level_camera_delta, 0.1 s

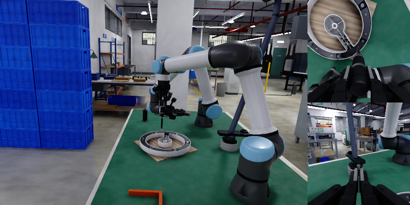R 230 368 1268, 86 0 -51, -51 0 -86, 2. L 69 298 1275, 0 100 0, -76 0 65, 29. Camera 542, 1 23 97, 100 -3 0

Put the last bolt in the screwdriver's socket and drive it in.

R500500500500500500498 L499500501500500500471
